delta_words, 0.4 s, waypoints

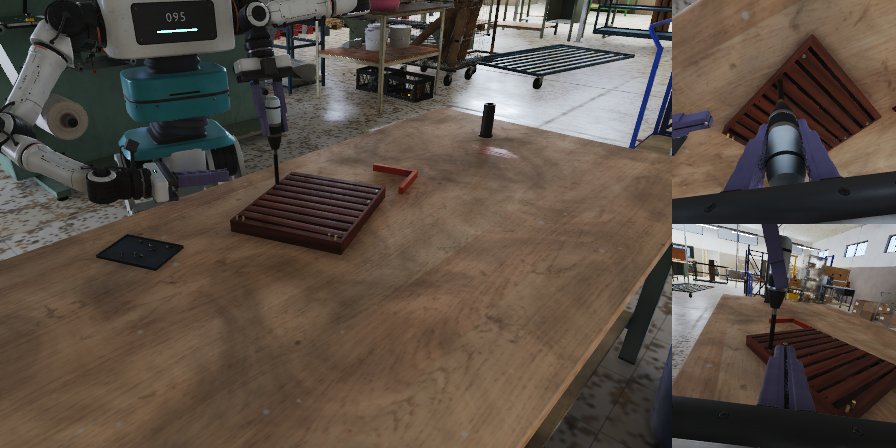R -266 459 1098, 86 10 49, 49 0 -87, 2. L -147 374 1187, 17 94 -29, 87 0 50, 37. Base. Camera 559, 0 47 88, 100 0 0

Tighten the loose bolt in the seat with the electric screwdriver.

R away 1 close 1 L down 4 tipaway 0 close 37 B500500500
